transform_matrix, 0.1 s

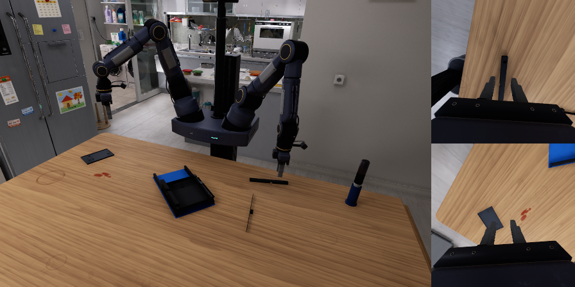R 401 -415 262, 0 0 -100, 70 71 0, 31. L 256 428 67, 0 -1 -100, 97 26 0, 34. Base. Camera 1300 501 723, -83 -32 -46, -37 93 3
right matrix: -0.710 0.704 -0.002 0.401 0.704 0.710 0.003 -0.415 0.004 0.001 -1.000 0.262; gripper: 0.031
left matrix: -0.261 0.965 -0.003 0.256 0.965 0.261 -0.007 0.428 -0.006 -0.004 -1.000 0.067; gripper: 0.034
base: 0.000 0.000 0.000

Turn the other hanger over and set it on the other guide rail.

left matrix: -0.260 0.966 -0.002 0.257 0.966 0.260 -0.006 0.422 -0.005 -0.003 -1.000 0.051
